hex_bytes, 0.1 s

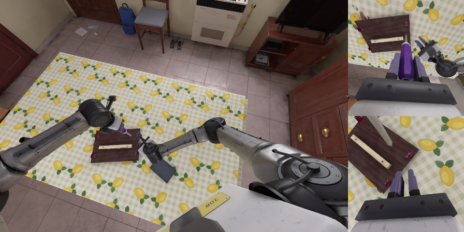R -193 770 129, -54 70 46, 65 0 76, 14. L -264 561 164, 1 100 1, 97 0 -23, 29. Base. Camera 874, 0 93 36, 100 0 0

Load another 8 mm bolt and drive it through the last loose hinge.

79C7E47C97667158B7DAF7DC6F5835800800800FFF800800800
